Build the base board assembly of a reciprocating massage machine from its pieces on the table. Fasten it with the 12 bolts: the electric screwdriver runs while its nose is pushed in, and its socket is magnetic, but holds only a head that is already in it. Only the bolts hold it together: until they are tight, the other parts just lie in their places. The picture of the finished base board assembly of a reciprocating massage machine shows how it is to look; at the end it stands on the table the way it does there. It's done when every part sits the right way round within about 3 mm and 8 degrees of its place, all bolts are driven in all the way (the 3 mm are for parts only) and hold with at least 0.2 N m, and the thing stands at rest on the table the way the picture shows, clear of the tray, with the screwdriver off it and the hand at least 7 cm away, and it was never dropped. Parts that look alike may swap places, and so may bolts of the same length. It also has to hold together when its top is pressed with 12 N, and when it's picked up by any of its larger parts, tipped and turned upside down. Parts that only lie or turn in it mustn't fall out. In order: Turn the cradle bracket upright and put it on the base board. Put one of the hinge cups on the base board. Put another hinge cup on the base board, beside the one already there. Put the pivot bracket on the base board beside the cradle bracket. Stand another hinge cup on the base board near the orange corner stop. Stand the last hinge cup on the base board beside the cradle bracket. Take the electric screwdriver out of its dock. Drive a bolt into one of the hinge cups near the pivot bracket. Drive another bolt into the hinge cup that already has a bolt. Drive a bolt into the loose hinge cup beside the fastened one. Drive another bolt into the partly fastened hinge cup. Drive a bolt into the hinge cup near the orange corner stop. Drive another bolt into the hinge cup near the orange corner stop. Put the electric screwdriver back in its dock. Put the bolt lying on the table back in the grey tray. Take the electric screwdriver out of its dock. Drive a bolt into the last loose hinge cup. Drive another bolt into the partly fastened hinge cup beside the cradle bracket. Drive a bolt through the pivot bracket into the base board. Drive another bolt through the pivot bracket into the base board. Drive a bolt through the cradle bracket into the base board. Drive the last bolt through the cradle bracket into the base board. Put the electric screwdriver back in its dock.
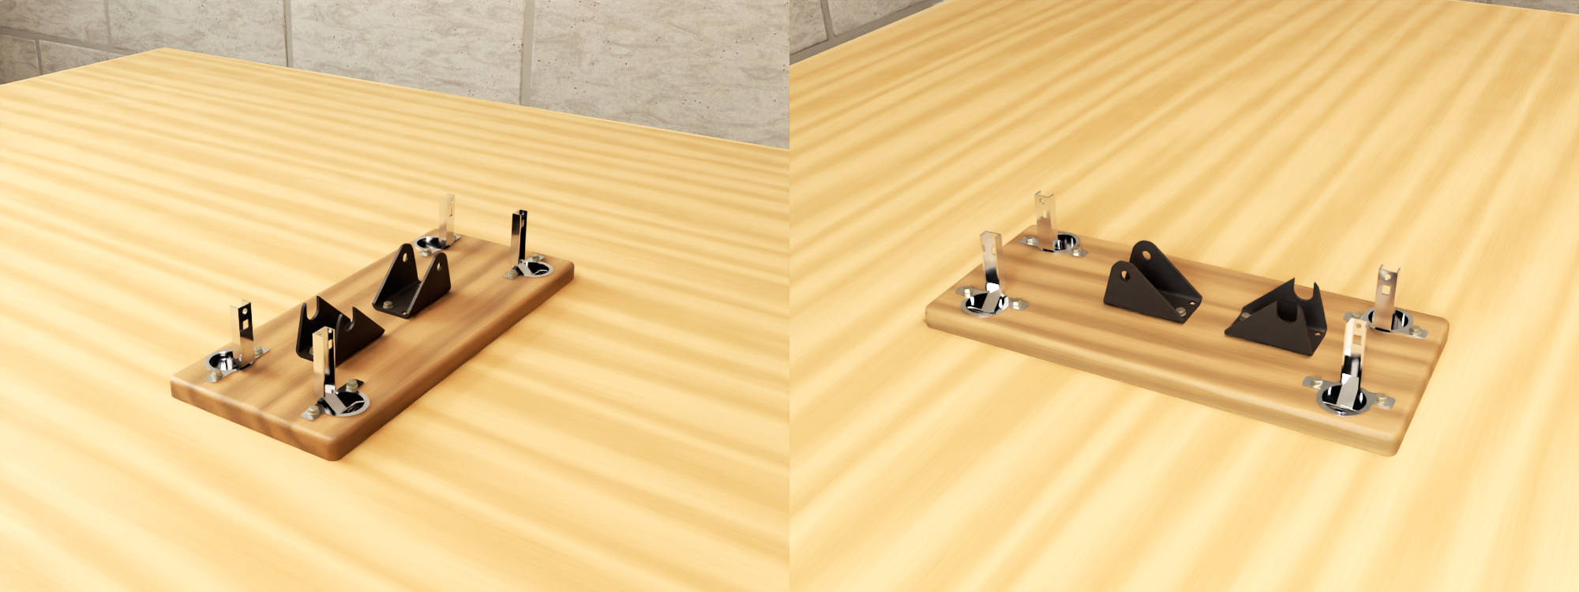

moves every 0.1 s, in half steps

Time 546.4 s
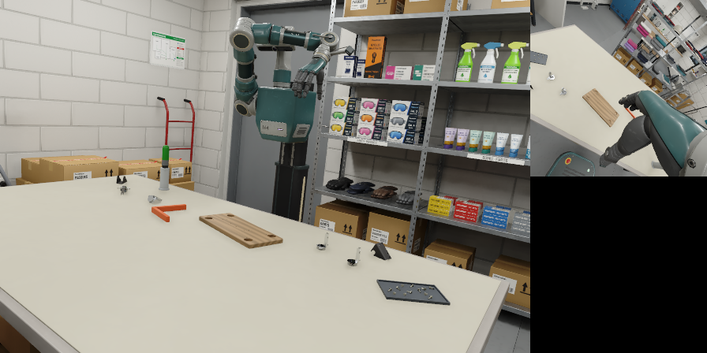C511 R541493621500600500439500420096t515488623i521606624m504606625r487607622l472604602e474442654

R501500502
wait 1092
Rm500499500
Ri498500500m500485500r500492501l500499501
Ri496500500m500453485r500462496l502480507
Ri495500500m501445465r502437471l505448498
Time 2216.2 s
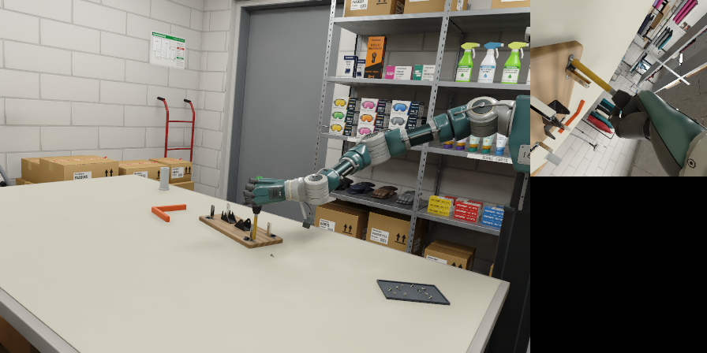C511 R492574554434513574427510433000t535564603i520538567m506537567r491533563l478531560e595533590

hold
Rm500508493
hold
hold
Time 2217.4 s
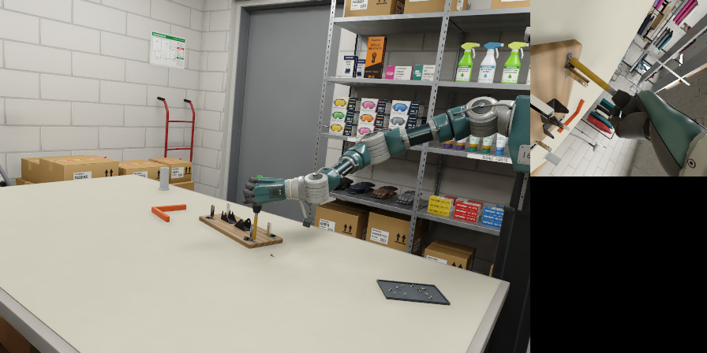C511 R492573554434513574427510433000t535564603i520538567m505536567r491533563l478532560e595532591

R506490499
R504490500m500508493
R504490500
hold
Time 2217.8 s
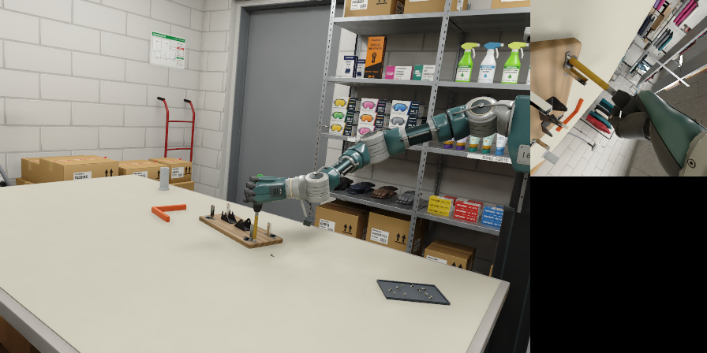C511 R492572554433512574427511432000t535564603i520538567m505536567r491533563l478532560e595532591

R504496498
hold
hold
hold
hold
hold
Rl501509488
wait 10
Rl500508489
hold
Rr499511492
hold
hold
hold
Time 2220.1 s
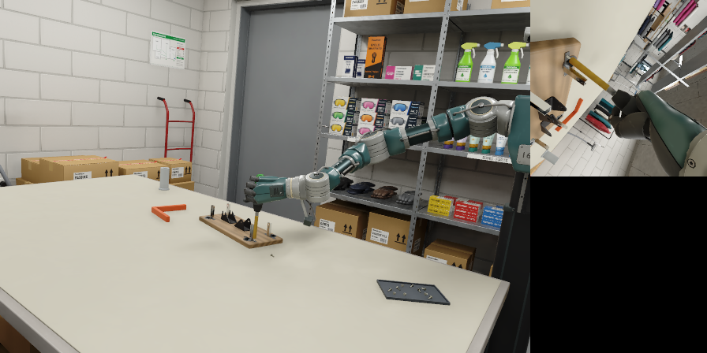C511 R492572554433511574427511432000t535564603i520538567m505536567r490533563l478532560e595532591

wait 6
Rr498510491
hold
R502496499
R502498499
R502500499i501509490m501508493
R503502501
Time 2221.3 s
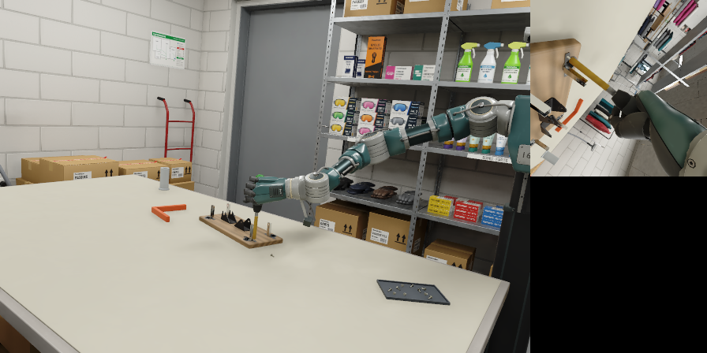C511 R492572553433511574427511432000t535564603i520538567m506537567r490533563l478532560e595532591

R503502503r499511491
R503502503m500508493l500508488
R503502503
R503504501
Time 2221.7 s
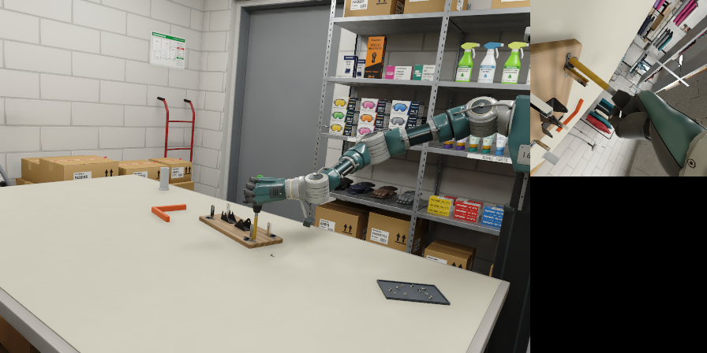C511 R492573554433512574427511432000t535564603i520538567m506537567r491533563l478531560e595533590

R503506501
R503506501m499508493
hold
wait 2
R504506500
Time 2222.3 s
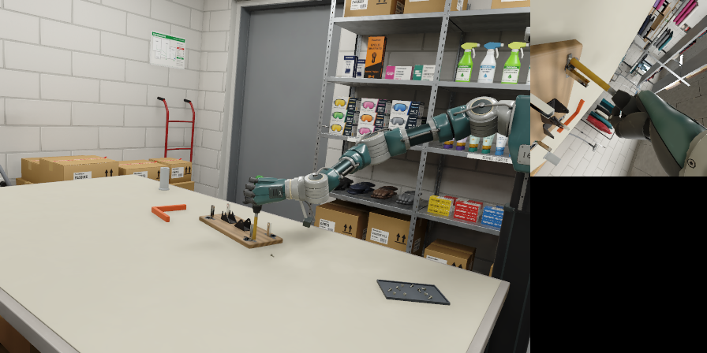C511 R492573554434513574427511432000t535564603i520538567m505536567r491533563l478531560e595533590

Ri501509489
Rr499511491
hold
R504506498m500508493
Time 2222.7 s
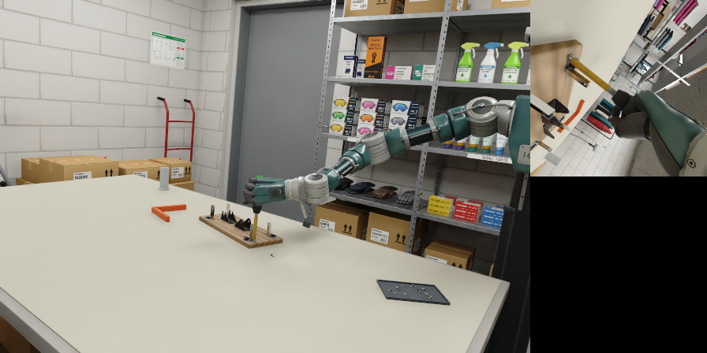C511 R492573554434513574427511433000t535564603i520538567m505536567r491533563l478531560e595533590

hold
hold
hold
hold
